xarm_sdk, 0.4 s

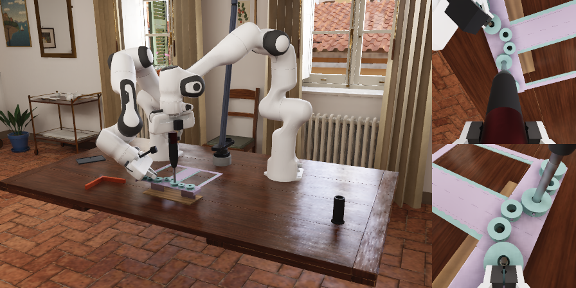R 528 -58 97, -35 70 -62, 90 44 0, 2. L 526 47 270, 0 0 -100, -94 35 0, 37. Camera 1797 916 669, -85 -45 -27, -46 89 -1
right.set_servo_cartesian([527.9, -57.7, 96.8, 179.8, -51.6, 116.5])
right.set_gripper_position(18)
left.set_servo_cartesian([526.2, 47.4, 270.1, 179.8, -0.1, -110.6])
left.set_gripper_position(396)

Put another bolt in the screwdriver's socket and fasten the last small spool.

right.set_servo_cartesian([527.7, -58.3, 94.1, 179.9, -51.6, 116.3])
right.set_gripper_position(2)
left.set_servo_cartesian([526.3, 47.9, 283.9, 180.2, 0.0, -110.6])
left.set_gripper_position(292)
